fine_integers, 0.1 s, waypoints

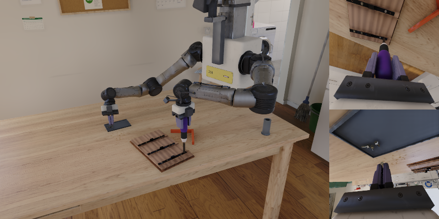R 686 -281 54, 26 51 -82, -89 45 0, 2. L 524 191 186, 0 -1 -100, -100 -2 0, 34. Base. Camera 1193 999 763, -52 -74 -43, -81 59 -4
68563,-28093,5407,-13536,22062,4324,214,52419,19117,18603,22427,-21941,112,3399,0,0,0

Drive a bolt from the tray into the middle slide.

68402,-27975,6007,-13594,22035,4234,859,52419,19117,18403,22413,-21988,102,145,12,30,5
